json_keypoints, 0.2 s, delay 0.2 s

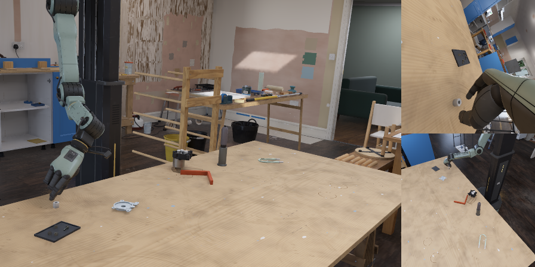R 412 459 49, 24 -35 -91, 83 55 1, 19, tips 19 29 148, 20 83 150, 8 52 89, -13 48 79. Base. Camera 1219 1716 615, -76 -61 -22, -63 77 7
{"arm": {"points": [383.2, 501.1, 157.7, 396.0, 448.5, 48.8, 428.9, 470.2, 49.4], "thumb": [19.2, 29.2, 148.3], "index": [19.8, 83.1, 150.0], "middle": [7.8, 52.2, 89.3], "ring": [-13.3, 48.0, 79.3]}, "base": [0.0, 0.0, 0.000]}

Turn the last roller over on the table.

{"arm": {"points": [365.3, 531.2, 140.1, 391.2, 459.3, 45.5, 423.4, 481.4, 45.6], "thumb": [19.4, 29.8, 148.4], "index": [19.8, 82.0, 150.0], "middle": [7.7, 52.2, 89.4], "ring": [-13.3, 48.0, 79.4]}, "base": [0.1, 0.0, 0.000]}
